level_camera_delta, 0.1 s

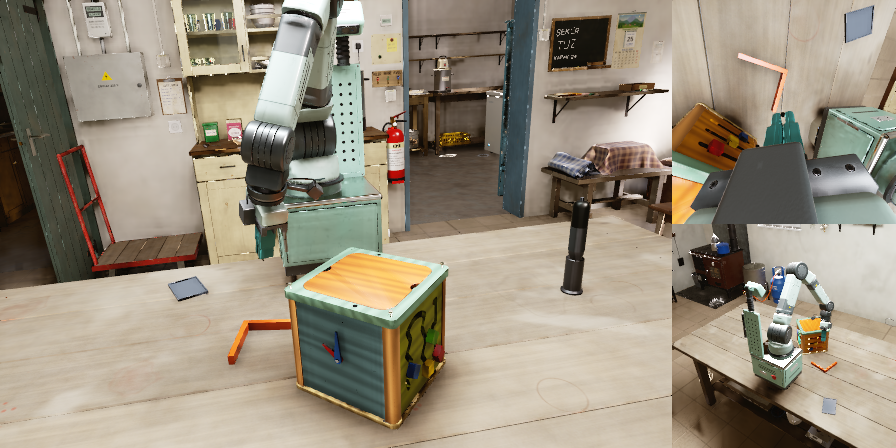R -158 324 815, -18 93 31, -41 -36 84, 6. Camera 536, -2 33 95, 100 6 0

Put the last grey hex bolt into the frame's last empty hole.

R550486494488502502494
